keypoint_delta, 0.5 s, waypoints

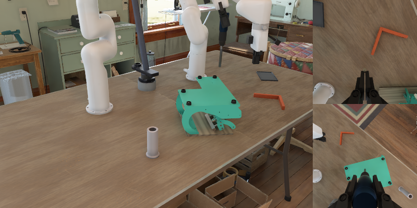R 266 194 1161, 35 94 -6, -16 0 -99, 34. L 499 425 1405, 3 100 0, 5 0 -100, 2. Camera 616, 0 43 90, 100 0 0

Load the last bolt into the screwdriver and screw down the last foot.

R500499500498500486502500514 L439481460524496482543496468
